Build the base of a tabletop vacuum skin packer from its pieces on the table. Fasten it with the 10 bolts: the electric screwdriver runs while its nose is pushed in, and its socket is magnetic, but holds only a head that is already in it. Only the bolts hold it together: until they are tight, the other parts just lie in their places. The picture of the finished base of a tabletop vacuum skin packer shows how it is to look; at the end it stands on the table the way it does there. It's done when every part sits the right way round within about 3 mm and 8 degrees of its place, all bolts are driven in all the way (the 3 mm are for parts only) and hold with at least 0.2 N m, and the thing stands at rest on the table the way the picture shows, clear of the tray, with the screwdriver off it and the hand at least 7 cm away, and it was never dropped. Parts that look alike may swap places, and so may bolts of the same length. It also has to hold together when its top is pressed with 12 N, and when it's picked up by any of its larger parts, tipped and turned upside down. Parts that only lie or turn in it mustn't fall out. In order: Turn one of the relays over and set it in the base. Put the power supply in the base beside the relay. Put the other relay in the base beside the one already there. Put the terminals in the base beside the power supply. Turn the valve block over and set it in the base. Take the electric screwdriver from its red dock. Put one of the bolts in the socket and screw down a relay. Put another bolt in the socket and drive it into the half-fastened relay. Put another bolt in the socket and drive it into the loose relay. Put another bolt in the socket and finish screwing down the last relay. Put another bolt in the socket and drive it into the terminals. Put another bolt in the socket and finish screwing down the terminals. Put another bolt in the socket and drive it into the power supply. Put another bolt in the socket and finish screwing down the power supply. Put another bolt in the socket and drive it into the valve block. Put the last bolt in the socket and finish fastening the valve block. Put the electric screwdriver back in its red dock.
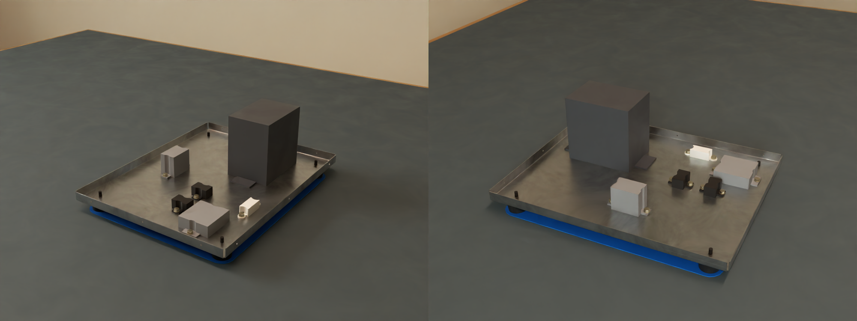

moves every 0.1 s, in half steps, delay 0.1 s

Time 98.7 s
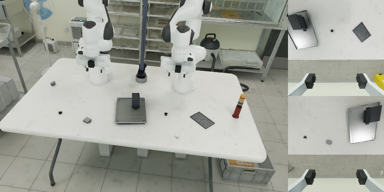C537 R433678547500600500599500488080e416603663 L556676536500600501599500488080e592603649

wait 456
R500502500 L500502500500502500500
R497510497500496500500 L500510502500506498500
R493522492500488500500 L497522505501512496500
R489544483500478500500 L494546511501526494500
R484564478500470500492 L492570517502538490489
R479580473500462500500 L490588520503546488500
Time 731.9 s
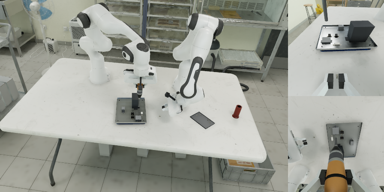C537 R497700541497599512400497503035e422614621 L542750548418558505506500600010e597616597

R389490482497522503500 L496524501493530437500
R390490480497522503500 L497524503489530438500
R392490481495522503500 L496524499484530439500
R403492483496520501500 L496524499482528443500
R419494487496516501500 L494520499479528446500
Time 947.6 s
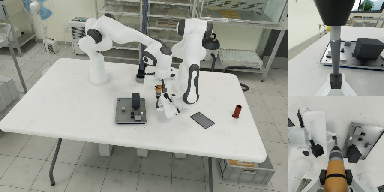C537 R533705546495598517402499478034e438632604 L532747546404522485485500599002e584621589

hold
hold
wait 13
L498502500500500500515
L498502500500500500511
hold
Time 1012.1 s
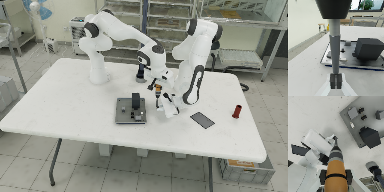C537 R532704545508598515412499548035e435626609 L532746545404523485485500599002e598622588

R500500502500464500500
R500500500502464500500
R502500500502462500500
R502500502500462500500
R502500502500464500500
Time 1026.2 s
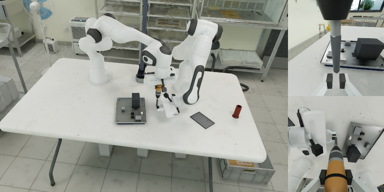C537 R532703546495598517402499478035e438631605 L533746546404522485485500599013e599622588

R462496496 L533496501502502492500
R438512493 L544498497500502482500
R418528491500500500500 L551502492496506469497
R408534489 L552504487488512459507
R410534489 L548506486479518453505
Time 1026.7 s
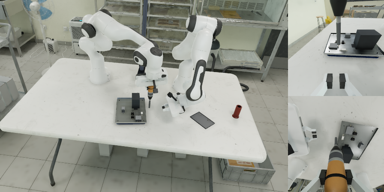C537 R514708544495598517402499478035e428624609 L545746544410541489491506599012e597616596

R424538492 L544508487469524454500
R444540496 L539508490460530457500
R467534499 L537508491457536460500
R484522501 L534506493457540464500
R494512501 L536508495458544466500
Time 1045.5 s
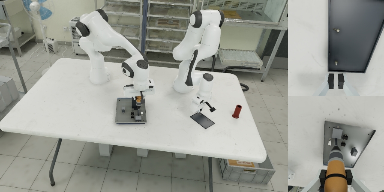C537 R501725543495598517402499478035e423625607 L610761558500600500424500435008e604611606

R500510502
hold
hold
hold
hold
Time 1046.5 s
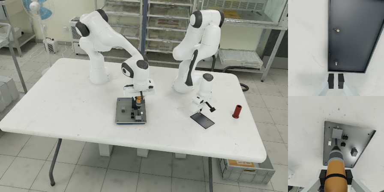C537 R501725543495598517402499478035e423625607 L610761558500600500424500435008e604611606

hold
hold
hold
hold
hold
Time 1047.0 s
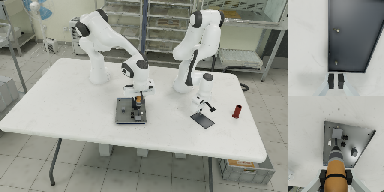C537 R501726543495598517402499478035e423625607 L610761558500600500424500435008e604611606

hold
hold
hold
R500510502
hold
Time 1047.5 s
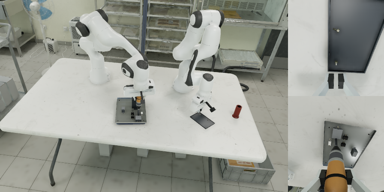C537 R501726543495598517403499478035e423625607 L610761558500600500424500435008e604611606

R500508500
hold
hold
hold
hold
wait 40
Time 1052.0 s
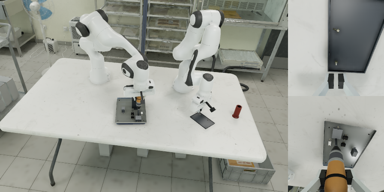C537 R501726543495598517402499478035e423625607 L610761558500600500424500435008e604611606

hold
hold
hold
hold
hold
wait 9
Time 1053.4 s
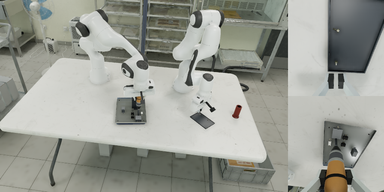C537 R501726543495598517402499478035e423625607 L610761558500600500424500435008e604611606

hold
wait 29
R500506502 L500506500
R500502502 L500516500500496500500
R500496502 L500522500500494500500
R500490502 L498522500
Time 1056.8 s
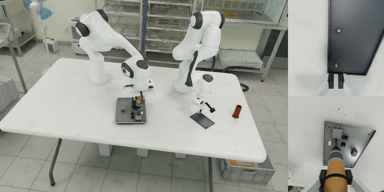C537 R501725543495598517402499478035e423625607 L610764558500600500426500433008e605613602

R500482502 L500520500500498498500
R502468502 L500514500
R502466502 L500508500
R500472502 L500506500
R500482502
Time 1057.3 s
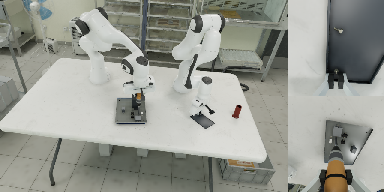C537 R501719543496598517402499478035e422622610 L610767558500600501427501432008e604616597

hold
R500498500
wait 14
L500500500500500500492
hold
hold
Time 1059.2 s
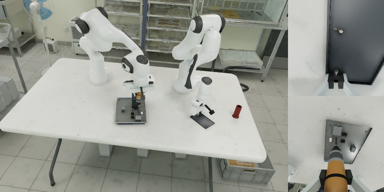C537 R501718543496598517402499478035e422622610 L610767558500600501427501432005e604616597

hold
hold
hold
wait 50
R493488496
R483470492500500502500
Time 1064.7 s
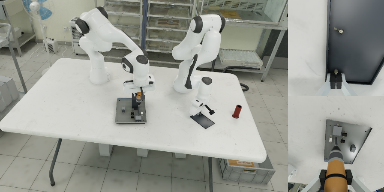C537 R501718544496598517402499478035e422621611 L610767558500600501427501432002e604616597

R472450488
R462434488
R452424486
R452422486500500500500
R455432488
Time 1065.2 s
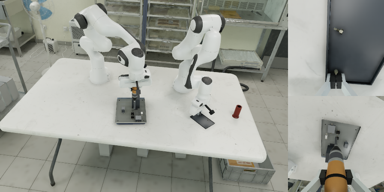C537 R492702540495598517402499478035e419615620 L610767558500600501427501432002e604616597

R465448491
R478470495
R492486498
R498496500
hold
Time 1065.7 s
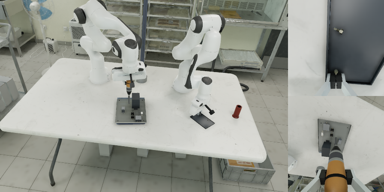C537 R485693539495598517402499478035e418613624 L610767558500600501427501432002e604616597

hold
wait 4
L500496500
L500488500500498500500
L495478497500490500500
L490474492500478500500
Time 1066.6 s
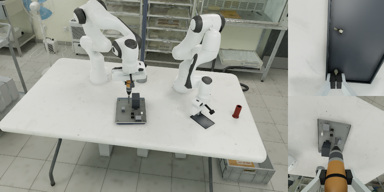C537 R485693539495598517402499478035e418613623 L610766558501600500428501431002e604614600

L478476481500458500500
L467480472500438500500
L458486468500424500500
L452490467500418500500
L449492471500416500500
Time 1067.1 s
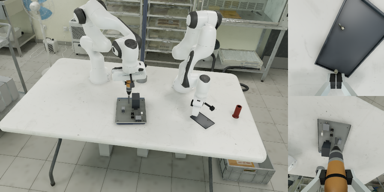C537 R485693539495598517402499478035e418613623 L602760552500600501474501404002e596612603

L449492471500416500500
L449490473502416502500
L446490476503414507500
L447490479504414511500
L447492479507416516500
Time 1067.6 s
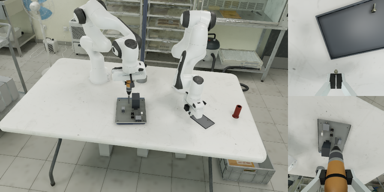C537 R485693539495598517402499478035e418613623 L590758545498600502546502411002e590612603

L446492482510418522500
L446492484511420527500
L446492486512422529500
L447490489514424532500
L448490493518426530500
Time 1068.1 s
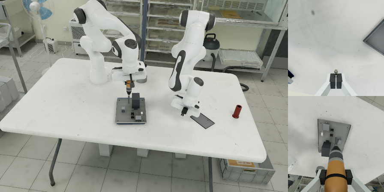C537 R485693539495598517402499478035e418613623 L573756540473596500594527478002e588612602

L450492495524428532500
L451492498528432531500
L455492501532434531500
L455494501534438532500
L457494501536442532500
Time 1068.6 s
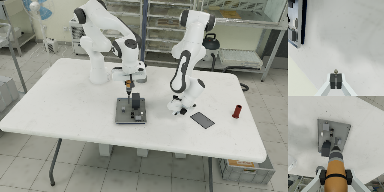C537 R485693539495598517402499478035e418613623 L560753539448585496574547547002e589613601

L458494503536444532500
L460492504538448533500
L462492506540452531500
L466492507542456532500
L465492509542462534500
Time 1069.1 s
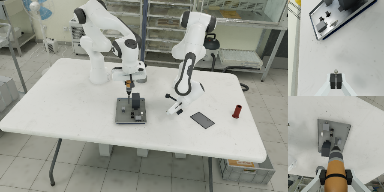C537 R485693539495598517402499478035e418613623 L548751540428569493525536590002e590614598

L465492509539468537500
L463490512534472540500
L464488515530476541500
L462488516519484543500
L462490514511490543500e514526464
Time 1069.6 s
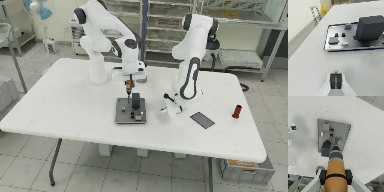C537 R485693539495598517402499478035e418613624 L538748543410543489491506599002e593618593

L469492512505494536500
L480494508499498522500
L492498507497500512500
hold
hold
